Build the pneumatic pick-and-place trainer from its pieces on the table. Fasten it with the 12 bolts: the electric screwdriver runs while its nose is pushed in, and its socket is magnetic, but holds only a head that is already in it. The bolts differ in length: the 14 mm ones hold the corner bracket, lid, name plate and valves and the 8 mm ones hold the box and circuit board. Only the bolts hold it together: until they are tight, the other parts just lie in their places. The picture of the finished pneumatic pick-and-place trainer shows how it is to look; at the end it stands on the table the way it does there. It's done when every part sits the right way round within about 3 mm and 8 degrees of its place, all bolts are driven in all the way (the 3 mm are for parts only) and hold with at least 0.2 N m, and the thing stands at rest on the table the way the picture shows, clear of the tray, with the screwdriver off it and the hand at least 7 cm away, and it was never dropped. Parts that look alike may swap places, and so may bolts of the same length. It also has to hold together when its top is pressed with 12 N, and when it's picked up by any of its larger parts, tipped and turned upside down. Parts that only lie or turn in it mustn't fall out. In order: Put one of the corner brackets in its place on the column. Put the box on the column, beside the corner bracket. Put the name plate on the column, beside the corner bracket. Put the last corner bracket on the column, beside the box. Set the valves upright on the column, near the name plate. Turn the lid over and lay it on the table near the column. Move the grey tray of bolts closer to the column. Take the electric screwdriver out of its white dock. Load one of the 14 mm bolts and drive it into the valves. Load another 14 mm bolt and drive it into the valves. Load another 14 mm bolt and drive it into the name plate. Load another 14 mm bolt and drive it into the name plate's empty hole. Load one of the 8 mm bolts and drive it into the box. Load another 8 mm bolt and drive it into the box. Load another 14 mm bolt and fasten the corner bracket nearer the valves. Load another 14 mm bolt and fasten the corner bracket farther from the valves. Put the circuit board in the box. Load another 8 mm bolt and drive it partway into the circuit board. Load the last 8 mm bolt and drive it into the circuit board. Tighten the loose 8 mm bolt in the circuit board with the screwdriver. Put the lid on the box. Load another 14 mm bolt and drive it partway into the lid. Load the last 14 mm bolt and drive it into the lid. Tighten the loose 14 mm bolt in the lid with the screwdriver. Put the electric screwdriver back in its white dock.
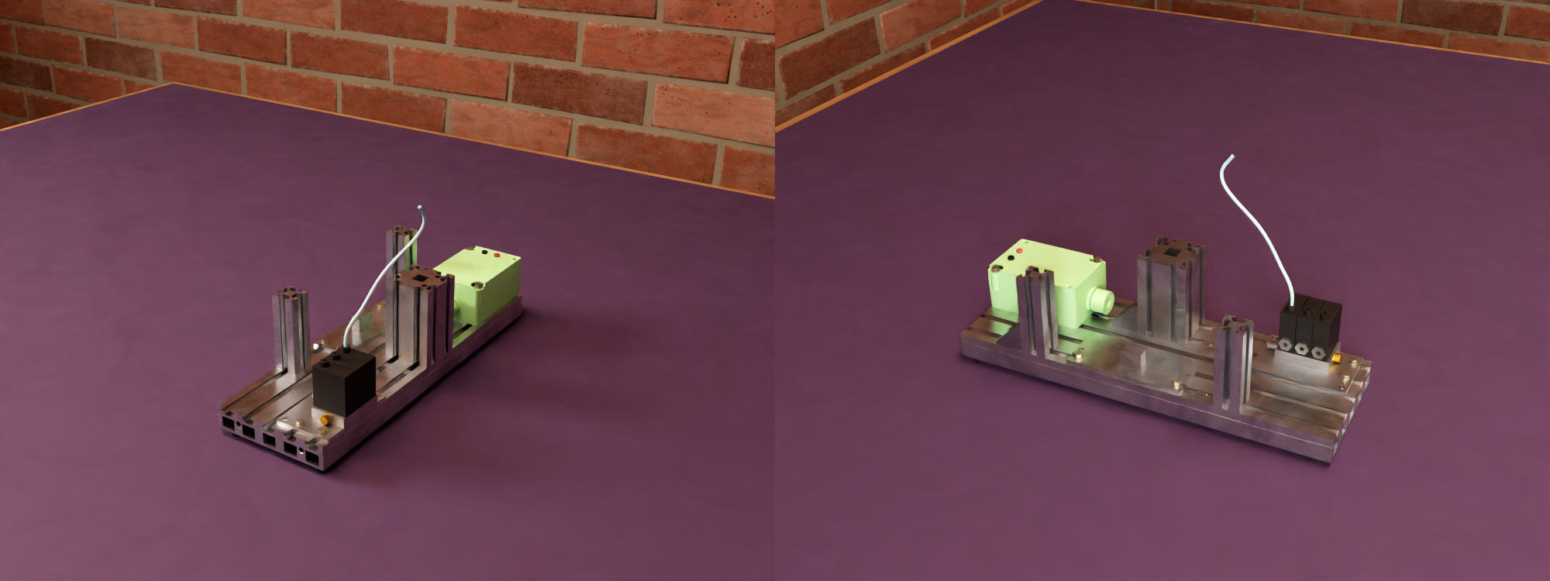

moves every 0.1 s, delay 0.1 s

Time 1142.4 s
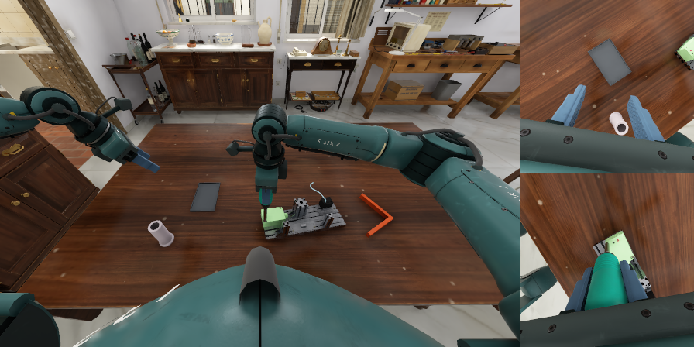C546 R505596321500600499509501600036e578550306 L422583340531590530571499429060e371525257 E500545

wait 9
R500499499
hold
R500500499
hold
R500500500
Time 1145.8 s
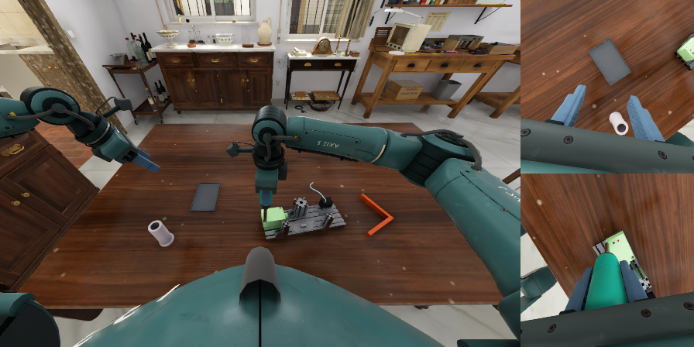C546 R505597321500600499509501600036e578550306 L422583340531590530571499429060e371525258 E500545

hold
R500500500
R500499500
R500497500
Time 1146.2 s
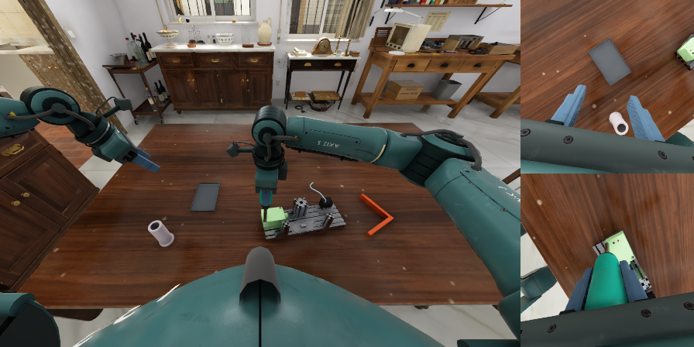C546 R505596321500600499509501600036e578550306 L422583340531590530571499429060e371525258 E500545

R500497500
R500496500
hold
R500499500
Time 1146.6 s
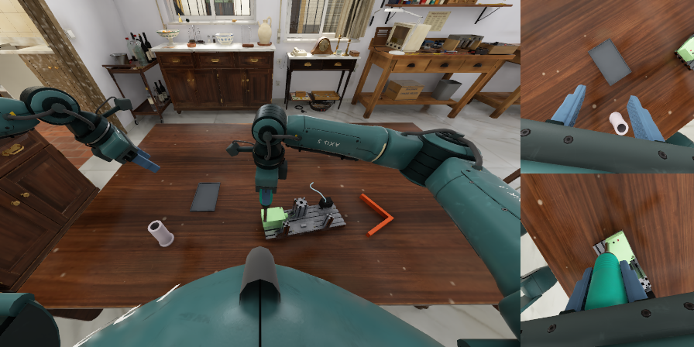C546 R505596321500600499509501600036e578549306 L422583340531590530571499429060e371525257 E500545

hold
hold
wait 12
R500500500
hold
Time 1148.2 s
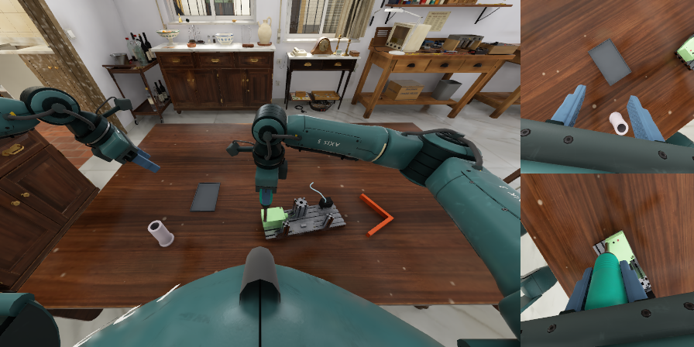C546 R505596321500600499509501600036e578550306 L422583340531590530571499429060e371525257 E500545

R500500500
R500500500
R500501500
hold
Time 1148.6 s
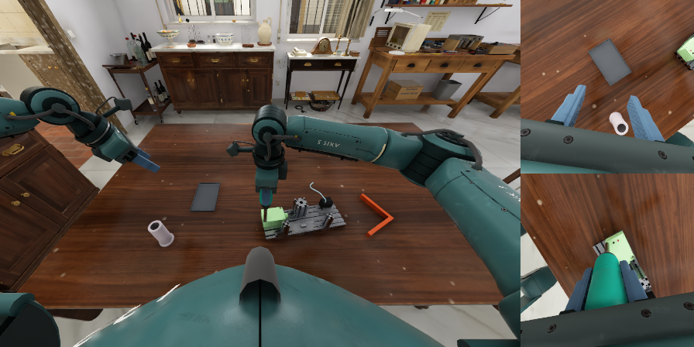C546 R505596321500600499509501600036e578550306 L422583340531590530571499429060e371525258 E500545

R500501500
R500502500
hold
R500502500
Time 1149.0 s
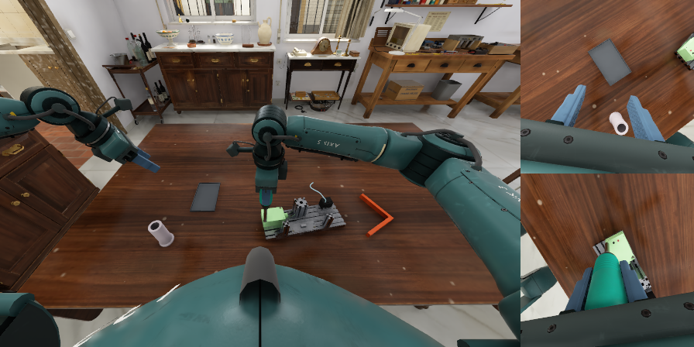C546 R505597321500600499509501600036e578550306 L422583340531590530571499429060e371525258 E500545

R500502500
hold
hold
R500502500
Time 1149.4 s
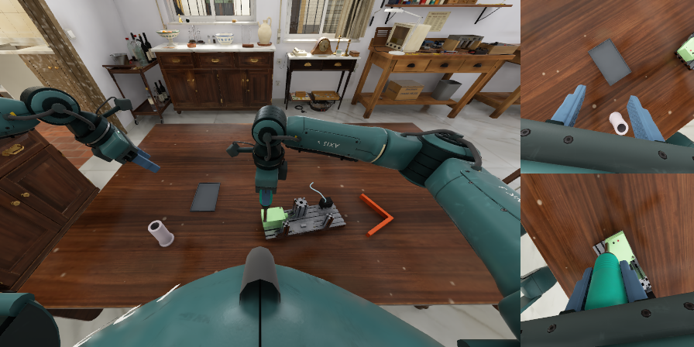C546 R505597321500600499509501600036e578550306 L422583340531590530571499429060e371525258 E500545

hold
hold
hold
hold
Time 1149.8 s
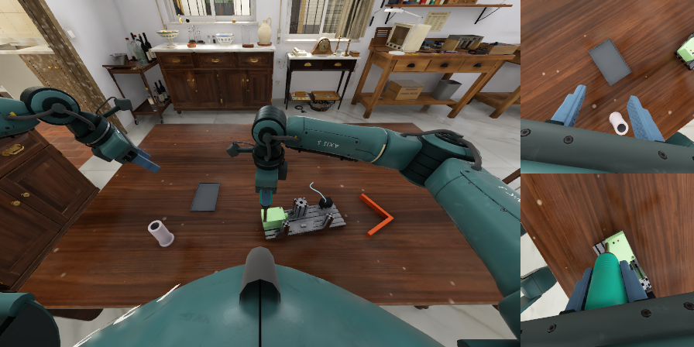C546 R505597321500600499509501600036e578550306 L422583340531590530571499429060e371525258 E500545

hold
hold
hold
hold
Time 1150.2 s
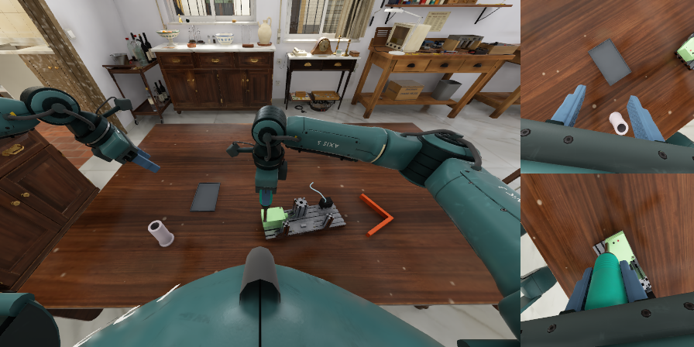C546 R505597321500600499509501600036e578550306 L422583340531590530571499429060e371525258 E500545

hold
hold
R500501500
R500500500
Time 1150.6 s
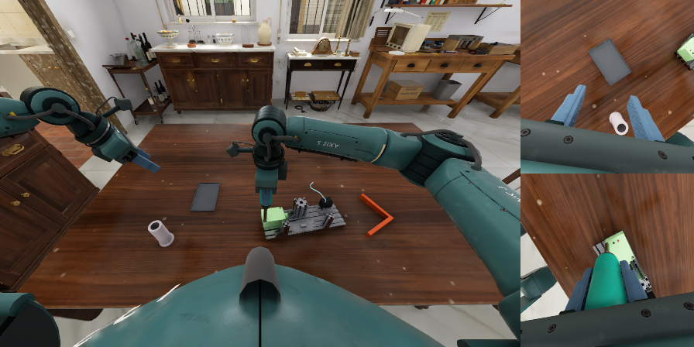C546 R505597321500600499509501600036e578550306 L422583340531590530571499429060e371525258 E500545

R500498500
R500497500
R500497500
R500496500
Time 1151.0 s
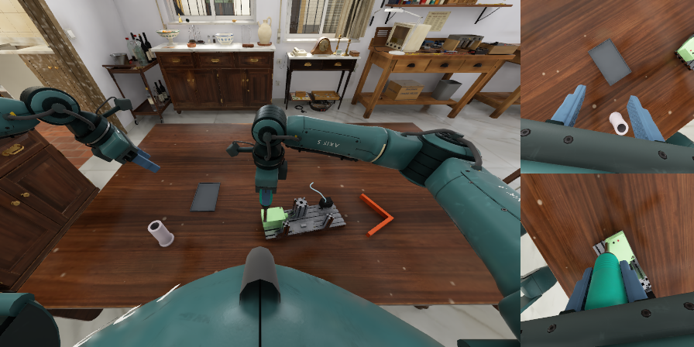C546 R505596321500600499509501600036e578550306 L422583340531590530571499429060e371525257 E500545

hold
R500499500
hold
hold
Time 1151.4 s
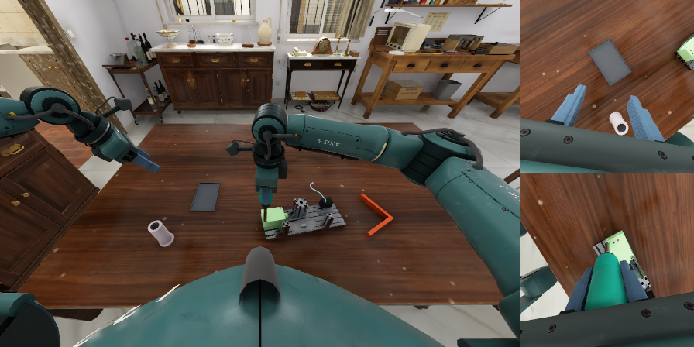C546 R505596321500600499509501600036e578549306 L422582340531590530571499429060e371525257 E500545

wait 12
R500500500
hold
R500501500
hold
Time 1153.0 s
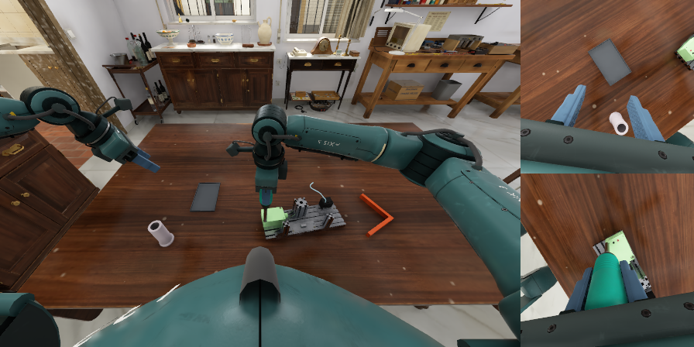C546 R505596321500600499509501600036e578550306 L422583340531590530571499429060e371525257 E500545

hold
R500501500
R500502500
hold
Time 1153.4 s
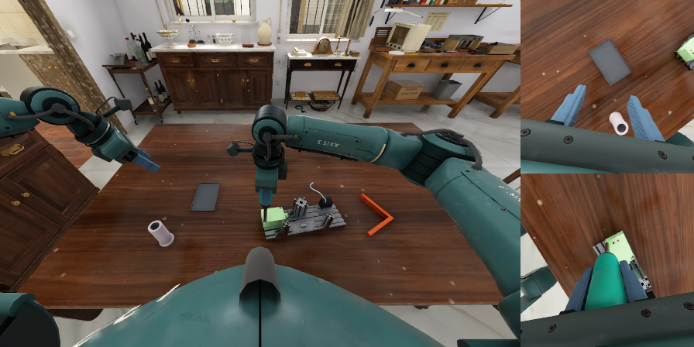C546 R505596321500600499509501600036e578550306 L422583340531590530571499429060e371525258 E500545

R500503500
hold
hold
hold
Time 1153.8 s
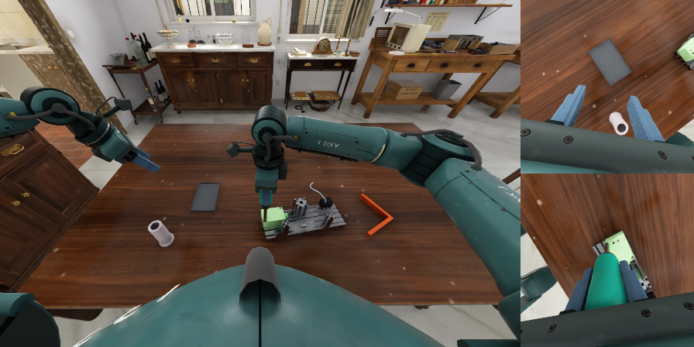C546 R505597321500600499509501600036e578550306 L422583340531590530571499429060e371525258 E500545

hold
hold
hold
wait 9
R500501500
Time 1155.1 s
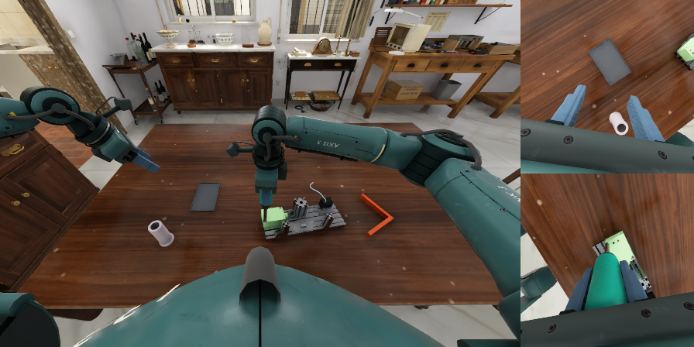C546 R505597321500600499509501600036e578550306 L422583340531590530571499429060e371525258 E500545

R500499500
R501498500
R501498500
R500496500
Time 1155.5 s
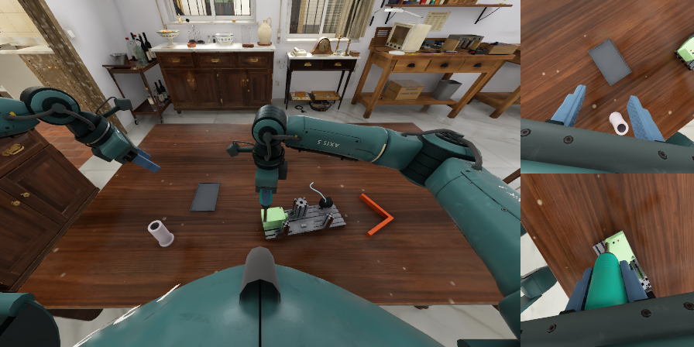C546 R505596321499600499509501600036e578550306 L422583340531590530571499429060e371525257 E500545

R500497500
hold
hold
hold
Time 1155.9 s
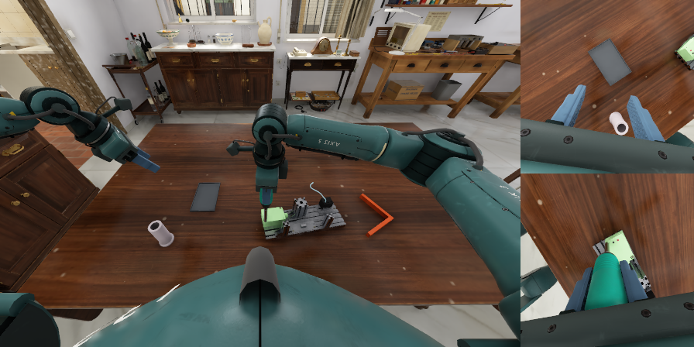C546 R505596321500600499509501600036e578549306 L422582340531590530571499429060e371525257 E500545

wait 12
R499500499
hold
R499501500
hold
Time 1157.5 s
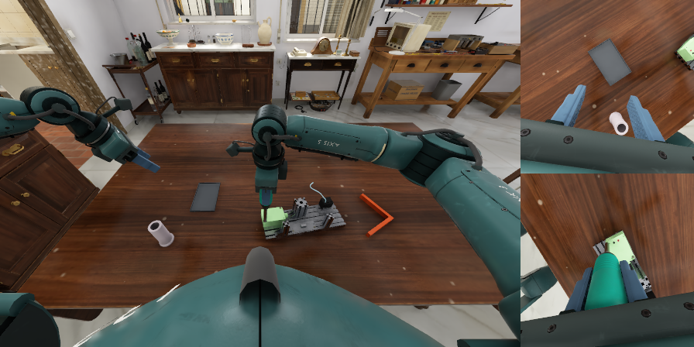C546 R505596321500600499509501600036e578550306 L422583340531590530571499429060e371525258 E500545

R500500500
R500501500
hold
hold
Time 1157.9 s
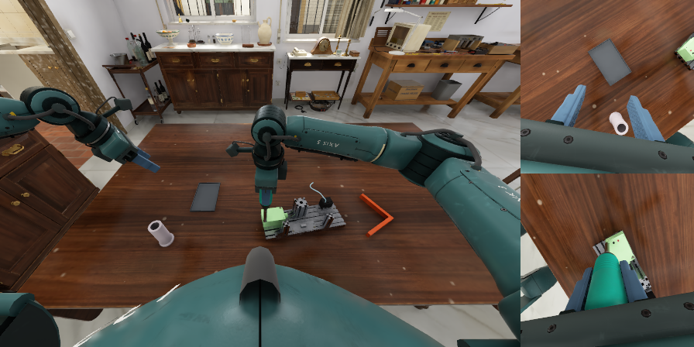C546 R505596321500600499509501600036e578550306 L422583340531590530571499429060e371525258 E500545

R500502500
R500503500
hold
hold
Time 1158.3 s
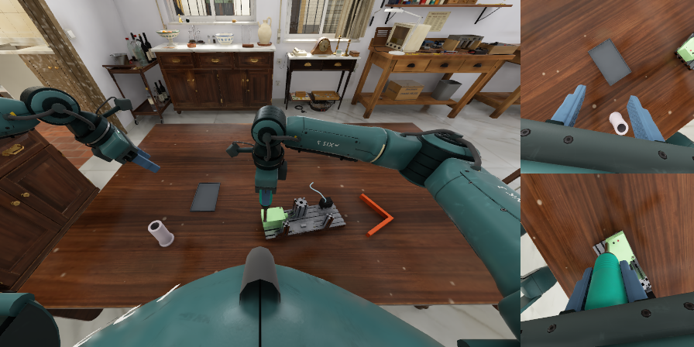C546 R505597321500600499509501600036e578550306 L422583340531590530571499429060e371525258 E500545

hold
hold
hold
hold
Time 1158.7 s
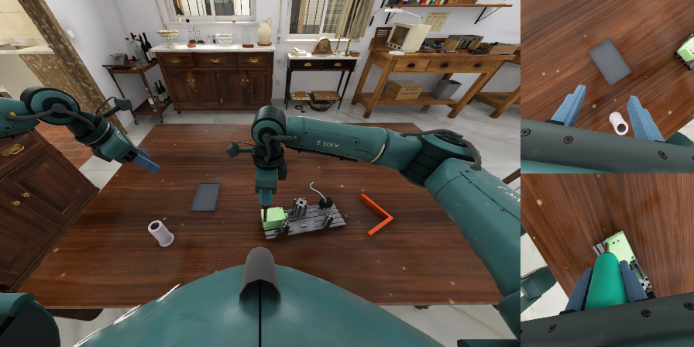C546 R505597321500600499509501600036e578550306 L422583340531590530571499429060e371525258 E500545

hold
hold
hold
hold
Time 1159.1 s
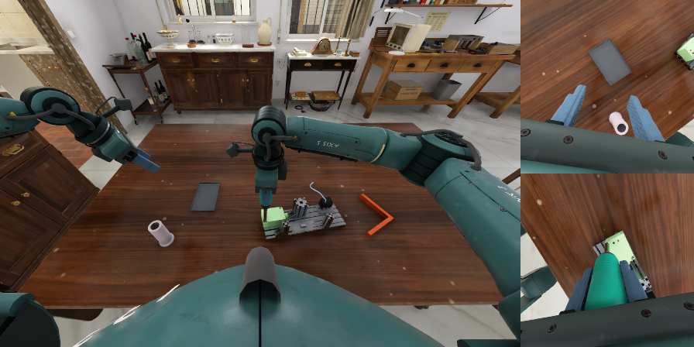C546 R505597321500600499509501600036e578550306 L422583340531590530571499429060e371525258 E500545

hold
hold
hold
R500503500
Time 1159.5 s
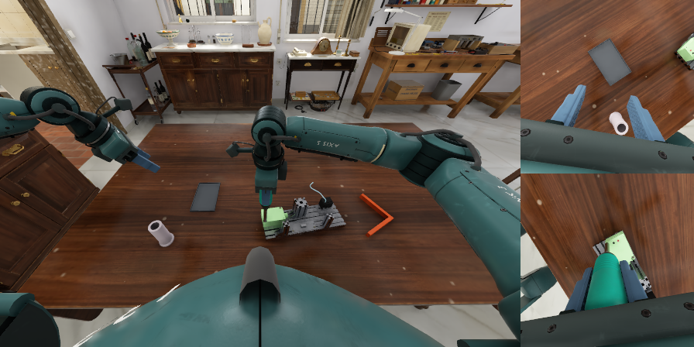C546 R505597321500600499509501600036e578550306 L422583340531590530571499429060e371525258 E500545

R500504500
R500505500
hold
R500504500
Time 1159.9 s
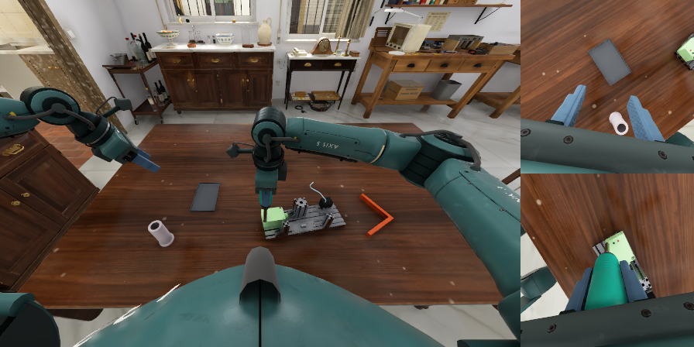C546 R505598321500600499509501600036e578550306 L422583340531590530571499429060e371525258 E500545

R500504500
R500505500
R500505500
R500505500
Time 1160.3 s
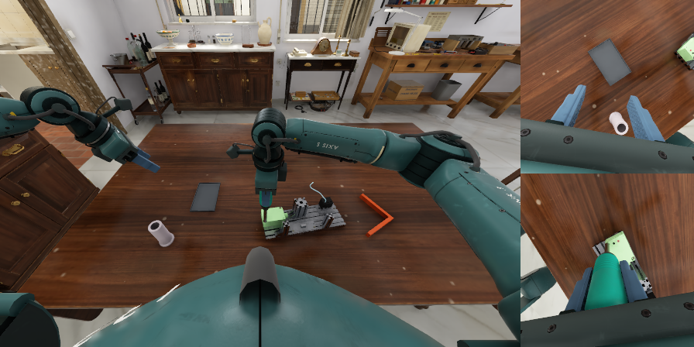C546 R505598321500600499509501600036e578550306 L422582340531590530571499429060e371525258 E500545

R500505500
R500505500
R500505500
R500506500
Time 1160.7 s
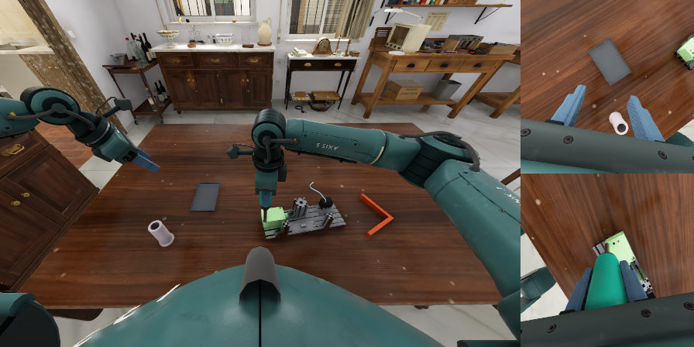C546 R505598321500600499509501600036e578551306 L422582340531590530571499429060e371525258 E500545

hold
hold
hold
hold
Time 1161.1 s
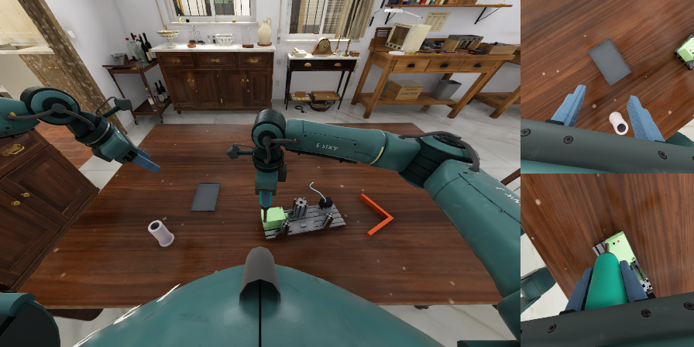C546 R505598321500600499509501600036e578551306 L422582340531590530571499429060e371525258 E500545

R500506500
hold
hold
hold
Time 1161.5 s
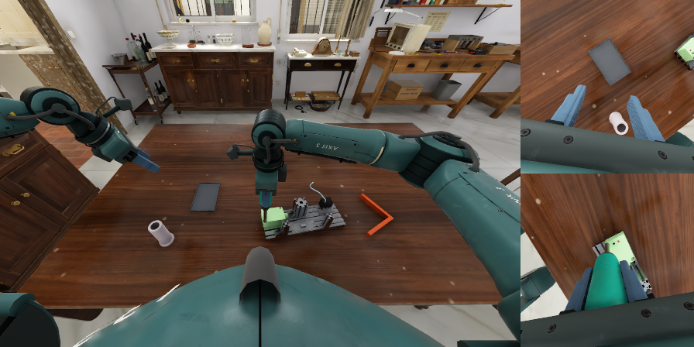C546 R505598321500600499508501600036e578551306 L422582340531590530571499429060e371525258 E500545

hold
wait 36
R500505500
R500504500
R500501500 L500500500
